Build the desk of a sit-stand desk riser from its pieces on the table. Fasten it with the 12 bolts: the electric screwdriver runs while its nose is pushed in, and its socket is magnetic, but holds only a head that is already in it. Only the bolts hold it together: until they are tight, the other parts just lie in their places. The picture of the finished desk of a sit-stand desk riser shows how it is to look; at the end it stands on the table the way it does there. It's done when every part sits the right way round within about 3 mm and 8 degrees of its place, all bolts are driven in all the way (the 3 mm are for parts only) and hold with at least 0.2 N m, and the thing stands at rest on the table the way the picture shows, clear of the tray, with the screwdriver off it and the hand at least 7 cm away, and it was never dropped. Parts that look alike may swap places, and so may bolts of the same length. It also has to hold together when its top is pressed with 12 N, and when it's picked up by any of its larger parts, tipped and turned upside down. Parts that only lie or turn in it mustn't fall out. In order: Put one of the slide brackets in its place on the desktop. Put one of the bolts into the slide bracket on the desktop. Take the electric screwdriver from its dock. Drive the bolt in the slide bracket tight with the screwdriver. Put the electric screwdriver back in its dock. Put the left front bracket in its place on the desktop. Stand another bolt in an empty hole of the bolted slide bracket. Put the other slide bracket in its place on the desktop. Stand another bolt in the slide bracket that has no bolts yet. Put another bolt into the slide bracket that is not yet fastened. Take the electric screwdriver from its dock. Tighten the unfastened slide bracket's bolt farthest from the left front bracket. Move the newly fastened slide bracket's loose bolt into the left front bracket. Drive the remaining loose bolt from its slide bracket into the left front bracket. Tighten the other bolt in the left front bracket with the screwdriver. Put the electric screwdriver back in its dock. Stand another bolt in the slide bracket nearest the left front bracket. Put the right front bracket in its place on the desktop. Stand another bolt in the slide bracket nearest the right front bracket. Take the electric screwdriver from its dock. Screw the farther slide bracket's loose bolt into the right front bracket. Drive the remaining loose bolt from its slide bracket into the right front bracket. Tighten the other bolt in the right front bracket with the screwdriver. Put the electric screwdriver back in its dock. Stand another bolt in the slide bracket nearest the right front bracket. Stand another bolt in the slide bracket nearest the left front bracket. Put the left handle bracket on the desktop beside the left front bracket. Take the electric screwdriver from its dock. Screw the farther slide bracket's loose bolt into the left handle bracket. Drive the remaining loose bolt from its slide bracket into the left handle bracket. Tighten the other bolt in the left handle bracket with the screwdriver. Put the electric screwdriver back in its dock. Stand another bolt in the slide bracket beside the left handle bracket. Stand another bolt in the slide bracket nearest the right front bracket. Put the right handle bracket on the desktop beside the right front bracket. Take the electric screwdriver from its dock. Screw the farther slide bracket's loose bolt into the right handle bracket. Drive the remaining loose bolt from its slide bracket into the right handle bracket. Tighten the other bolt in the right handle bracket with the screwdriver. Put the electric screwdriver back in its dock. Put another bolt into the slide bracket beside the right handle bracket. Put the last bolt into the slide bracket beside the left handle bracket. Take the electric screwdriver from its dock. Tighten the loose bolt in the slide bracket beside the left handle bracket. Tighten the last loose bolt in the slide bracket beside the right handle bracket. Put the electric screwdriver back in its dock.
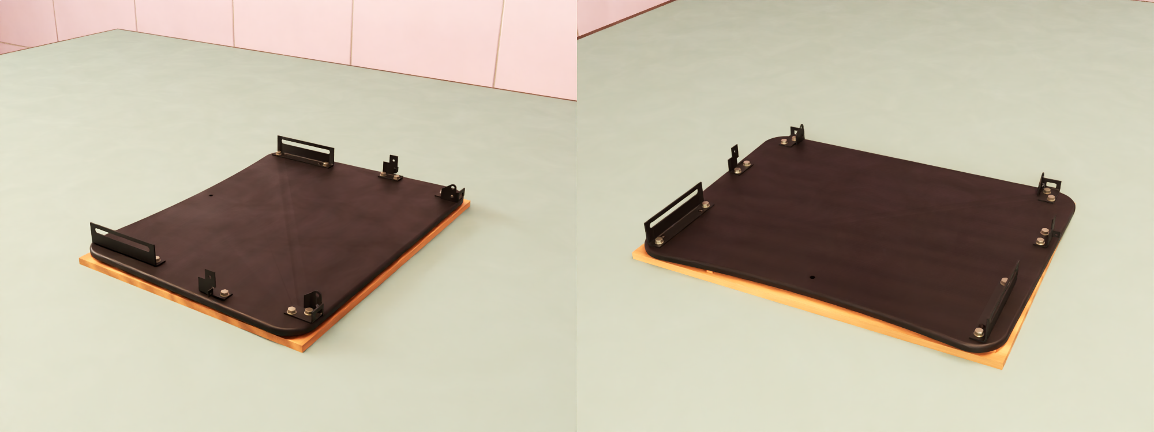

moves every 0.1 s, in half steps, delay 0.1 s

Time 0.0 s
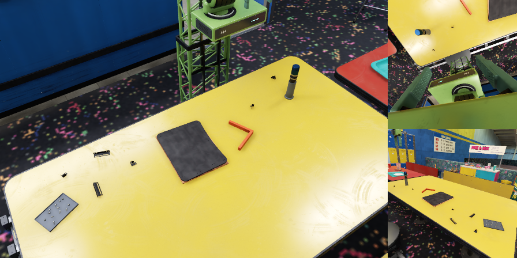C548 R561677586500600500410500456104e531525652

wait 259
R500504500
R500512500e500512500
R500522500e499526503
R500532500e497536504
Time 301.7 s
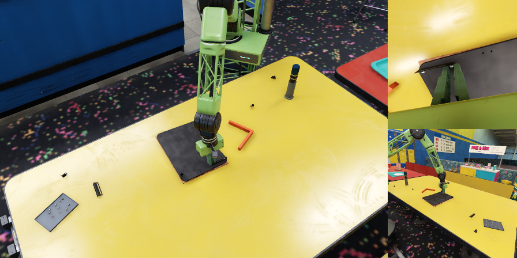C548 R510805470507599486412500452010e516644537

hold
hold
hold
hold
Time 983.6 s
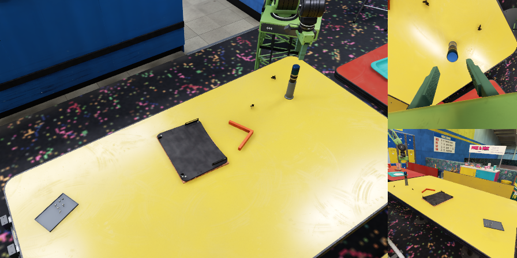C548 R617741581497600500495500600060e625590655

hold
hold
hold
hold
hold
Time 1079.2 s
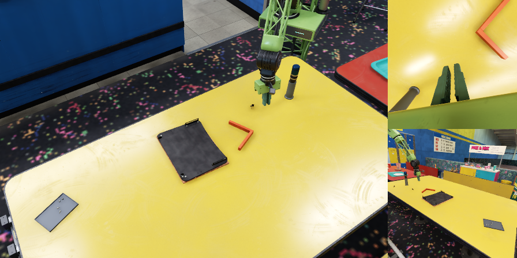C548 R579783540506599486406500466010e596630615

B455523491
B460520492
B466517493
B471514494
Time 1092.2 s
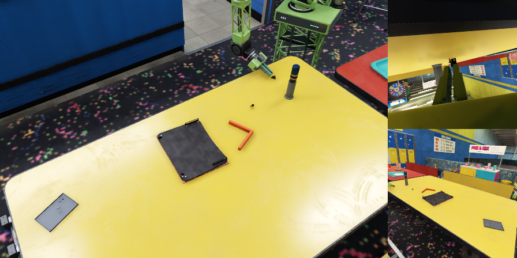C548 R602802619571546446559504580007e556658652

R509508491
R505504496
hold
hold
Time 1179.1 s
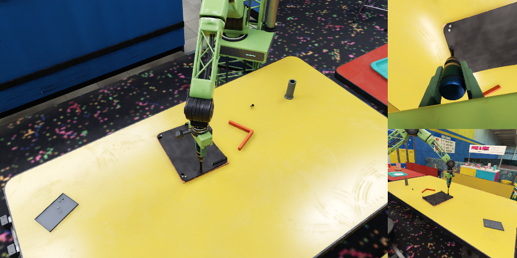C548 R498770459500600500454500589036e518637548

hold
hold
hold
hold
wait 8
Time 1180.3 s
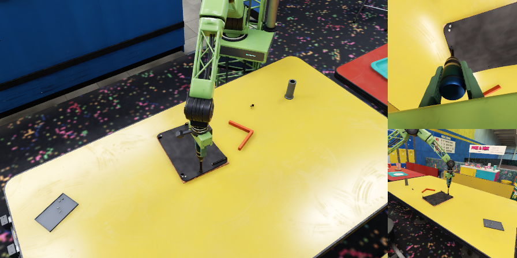C548 R498770459500600500454500589036e518637548

hold
R500500500
R499502498
R497502499
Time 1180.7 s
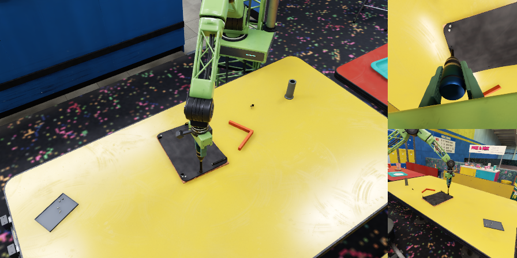C548 R498770459500600500454500589036e518637548

R495502498499500498500
R494502496499500498500
R493502495501500497500
R491502495501500497500
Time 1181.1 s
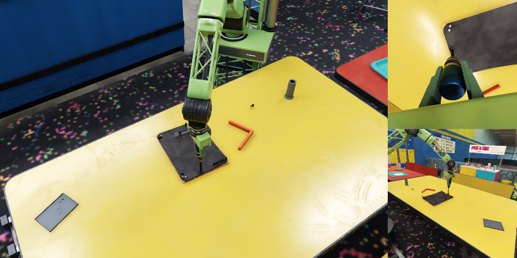C548 R498770458502600501454500589036e517638548

R488502494501500497500
R488502494501502497500
R486502493501502497500
R486502493500500496500
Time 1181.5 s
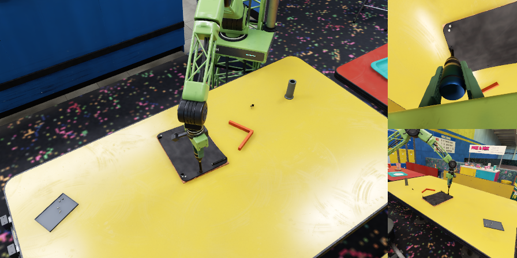C548 R496770458507600503455500589036e514640546

R486502493500500496500
R486502493501500497500
R485502492501500497500
R484504490503500496500
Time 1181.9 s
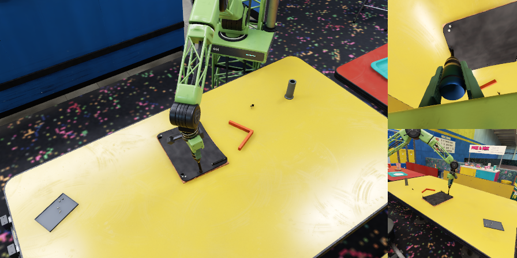C548 R494771457514599507455500589036e511644545

R484504490502500495500
R488504493502500495500
R488504494502500495500
R488504493502500495500
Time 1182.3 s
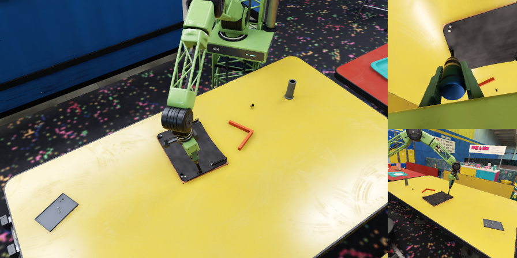C548 R491771455520597510454500589036e507648543

R488506493503500492500
R488506494503500492500
R491504495502500495500
R491504495502500495500
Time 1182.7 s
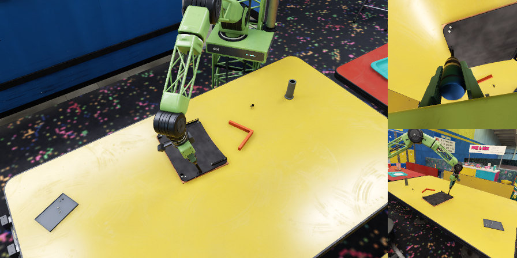C548 R489772454527595513454500589036e503653540

R491504495502500495500
R494504496502500495500
R496502495503500496500
R496502495503500496500
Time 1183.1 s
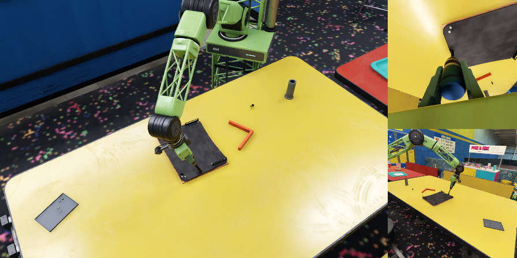C548 R488772453532594516454500589036e500657539

R496502497
R499502498500500496500
R500502500
hold
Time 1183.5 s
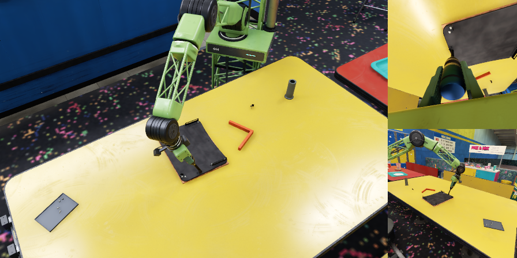C548 R487772453534592518454500589036e499660538

hold
hold
R502500499
R502496499
R500494500
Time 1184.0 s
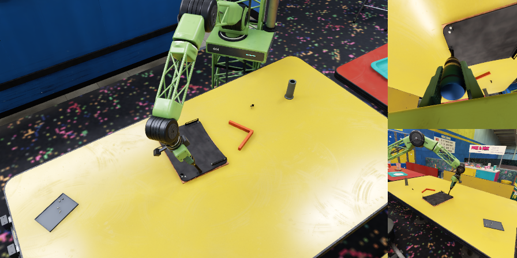C548 R487772453534592518454500589036e499660538

R499490503
R495488504
R493486508
R493490508
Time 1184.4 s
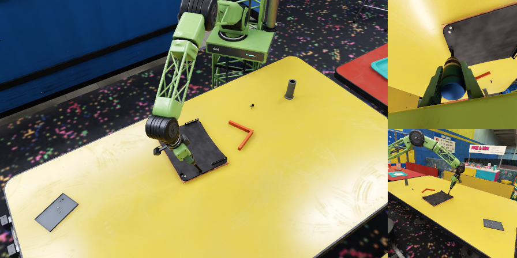C548 R487771453534593517454501589036e499659539

R497496504502500499500
hold
hold
hold
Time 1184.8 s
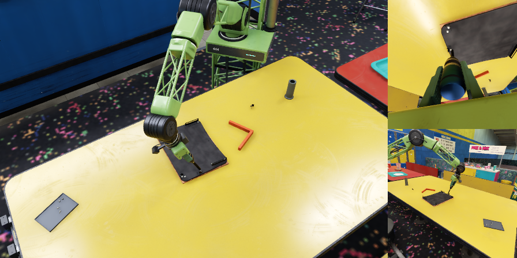C548 R486770454534592518454500589036e498658539

hold
hold
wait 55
R500494500
R497484499
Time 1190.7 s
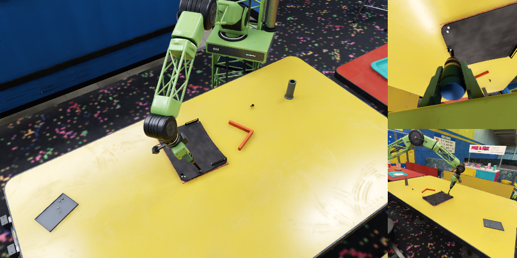C548 R486770454534592518454500589036e498658539

R500470500498500501500
R513456509495500507500
R532448520490500516500
R551450529486500522500
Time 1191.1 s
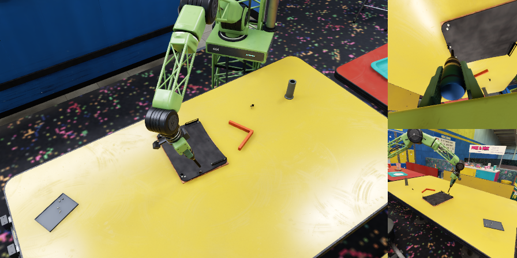C548 R488764455531594515454501589036e500654541

R564462532483500526500
R570476535484500527500
R569488538488500526500
R560506533491500522500
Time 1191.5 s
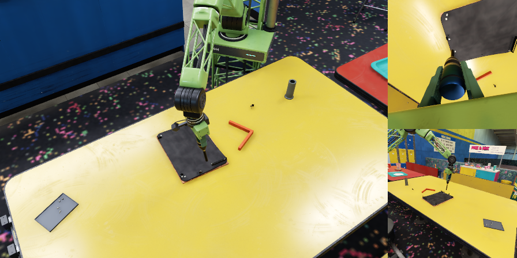C548 R502757462512599504454502589036e515633552

R547516529493500519500
R530520517497500512500
R515518508
R505510502501500502500
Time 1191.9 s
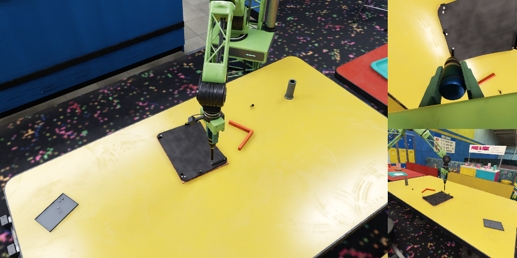C548 R511761467500600500454500589036e525626556

R500500500
hold
hold
hold
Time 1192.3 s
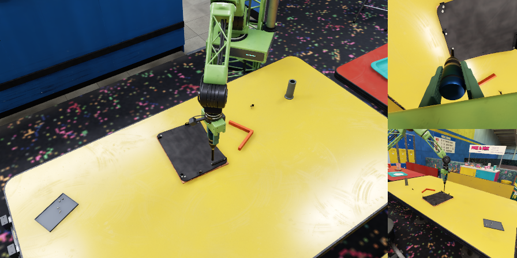C548 R511762467500600500454500589036e526626556

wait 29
R501502502
R502508504
R501512502
R499512503
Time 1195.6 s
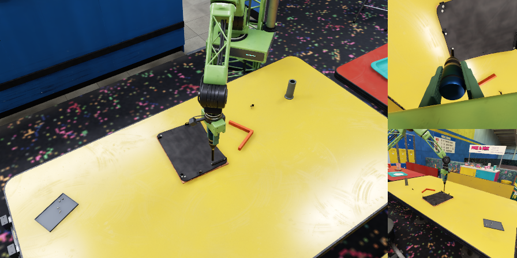C548 R511763468500600500454500589036e526627555

R499514503
R498514501
R500516500
R500516500
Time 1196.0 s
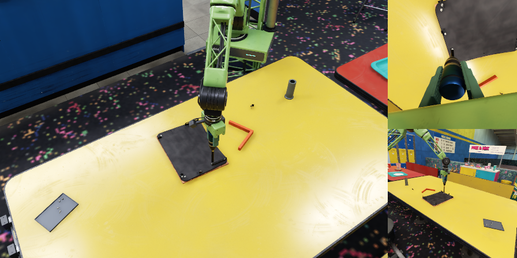C548 R511766468500600500454500589036e526628554

hold
R500502500
R500498500
R501498497
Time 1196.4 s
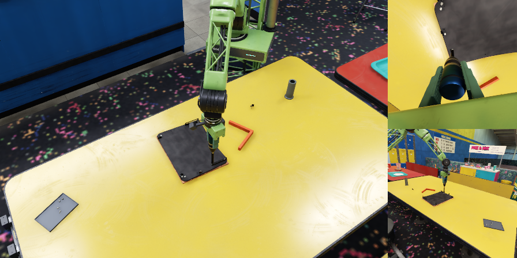C548 R511769468500600500454500589036e525629553

R502498499
hold
hold
R499498503
R498498501
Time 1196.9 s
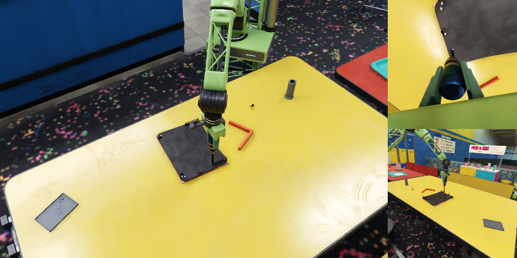C548 R511769468500600500454500589036e526630553

hold
R499500498
R501498497
hold
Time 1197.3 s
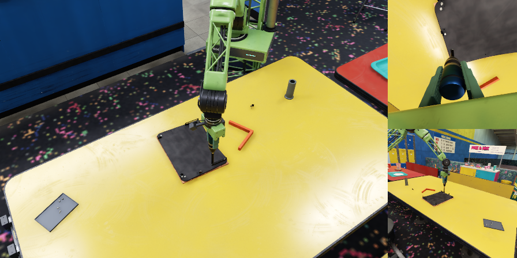C548 R511769468500600500454500589036e525630553

R503498501
hold
R501498502
R498498501
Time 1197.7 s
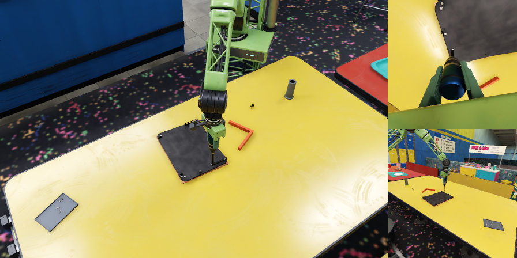C548 R511769468500600500454500589036e526630553

R498500501
R497500499
hold
R501498497
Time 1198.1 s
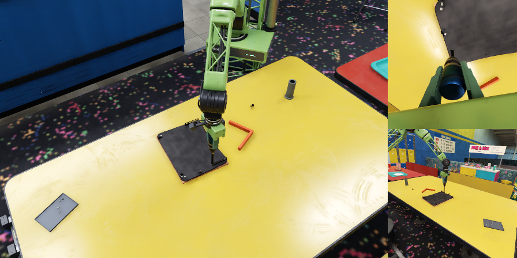C548 R511769468500600500454500589036e525630553

R502498499
hold
R503498501
R501500502
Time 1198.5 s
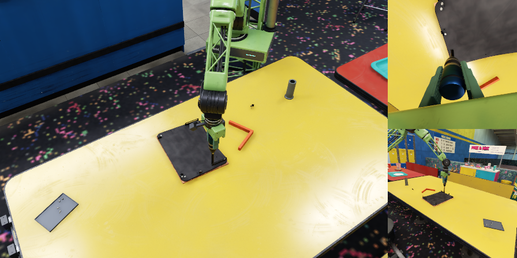C548 R511769468500600500454500589036e526630553

hold
hold
R499500498
hold
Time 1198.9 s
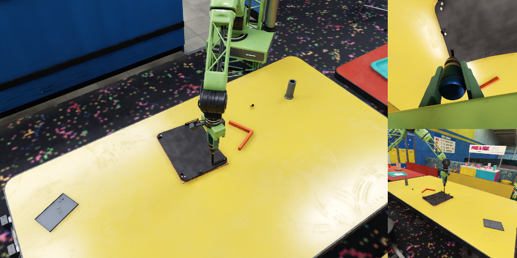C548 R511769468500600500454500589036e526630553

R500502500
hold
hold
hold
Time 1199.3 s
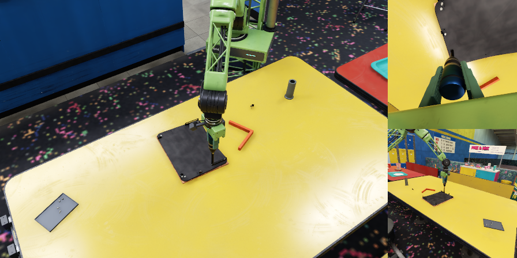C548 R511769468499600500454500589036e526630553

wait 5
R500500500
R500498500
R500496500499506498500
R500496500500522500500
R500498500500534500500
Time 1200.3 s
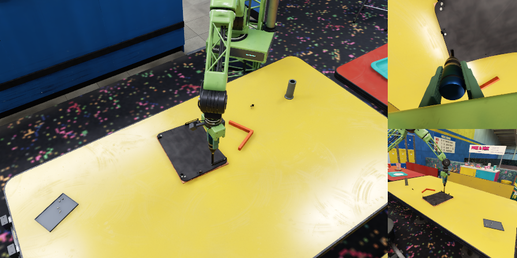C548 R511769468500600500455500589036e525630553

R502498499500536500500
R500498500500538500500
R503498501500538500500
R501498502500538500500
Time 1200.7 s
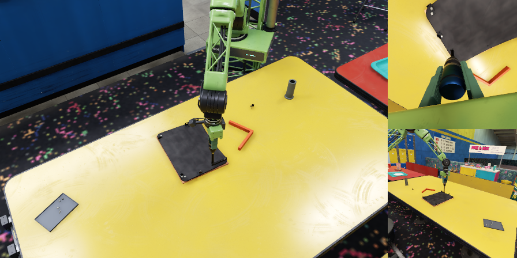C548 R511769468500600500481500598036e525630553

R499498503500538500500
R498498501500538500500
R497498499500538500500
R497498499500538500500
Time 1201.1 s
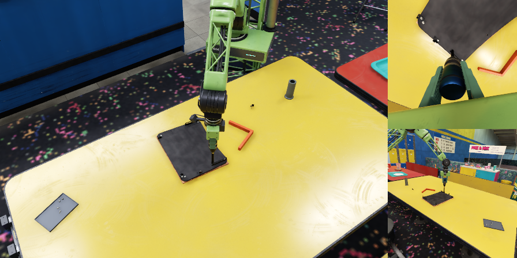C548 R511769468500600500510500600036e525630553

R499498498500538500500
R501498497500536500500
R502498499500536500500
R503498501500538500500
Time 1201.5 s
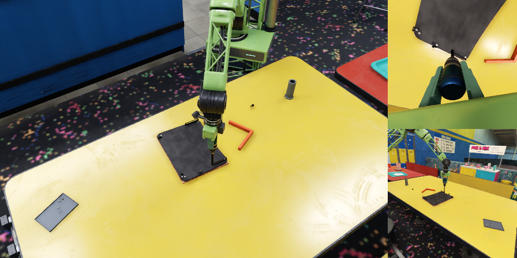C548 R511769467500600501537500593036e525630553

R503498501500538500500
R501498502500526500500
R498500501500496500500
R497498499498472501500
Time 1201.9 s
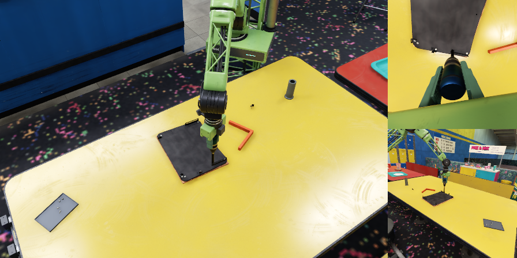C548 R511769467500600501559499581036e525630553

R499498498500462500500
R499498498500462500500
R501498497500462500500
R502498499498462501500
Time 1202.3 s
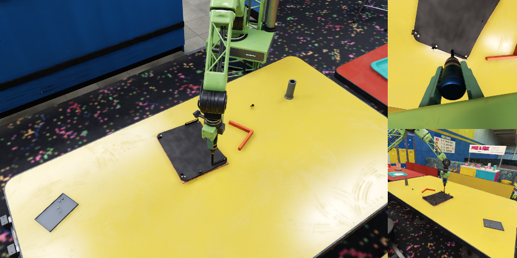C548 R511769467500600501538499592036e525630552

R503498501498462501500
R503498501499462498500
R501500502499462498500
R498500501499462498500
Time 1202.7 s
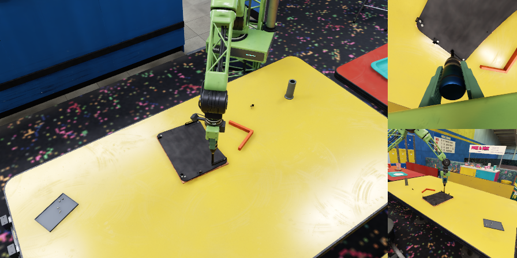C548 R511769467499600500510500599036e526630553

R498498501499462498500
R499498498500464500500
R501498497500464500500
R502498499500462500500
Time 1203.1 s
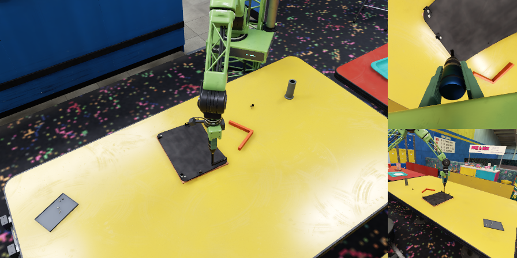C548 R511769468500600500482500598036e525630553

R500498500500462500500
R500498500499468498500
R500500500499482498500
hold
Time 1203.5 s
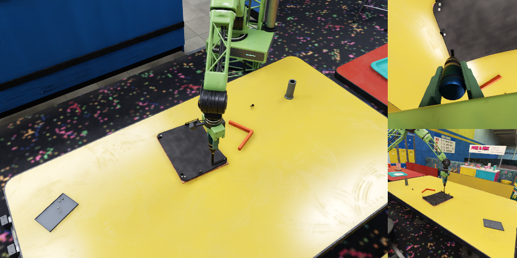C548 R511769468500600500456500590036e525630553

R501500502
hold
hold
hold
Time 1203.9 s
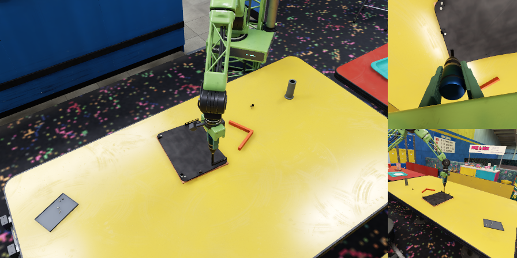C548 R511770468500600500454500589036e525630553

hold
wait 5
R500498500500492500500
R502498499500478500500
R502498499500466500500
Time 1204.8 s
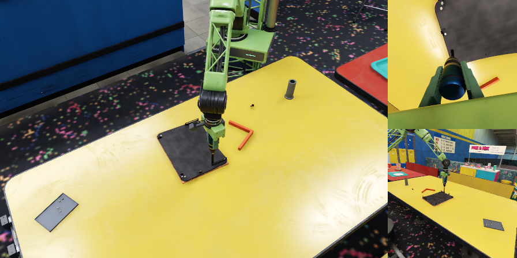C548 R511770468500600500452500588036e525630553

R500498500500462500500
R500496500499462498500
R500496500499462498500
R500498500499462498500
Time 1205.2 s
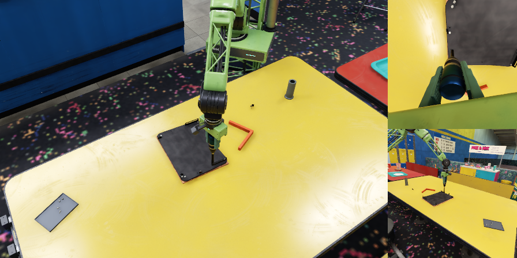C548 R511770468500600500430500572036e525630553

R500498500500462500500
R500498500500462500500
R502498499500462500500
R501494502500470500500
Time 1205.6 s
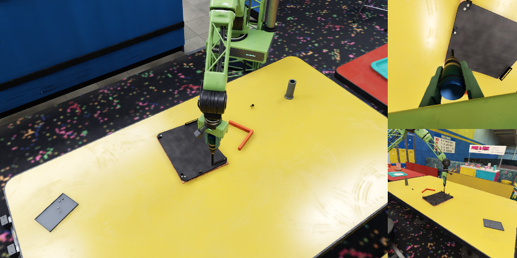C548 R511770468500600500413500549036e525630553

R503484501
R503476501499496498500
R501474497
R500474496
